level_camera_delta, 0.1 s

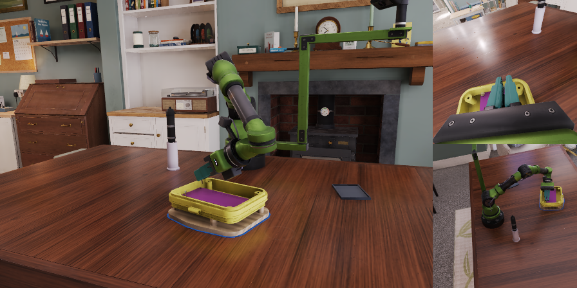R -44 259 876, -65 51 56, 65 1 76, 8. Camera 343, 0 20 98, 100 2 0

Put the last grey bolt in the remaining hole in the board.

R496506501501498500498
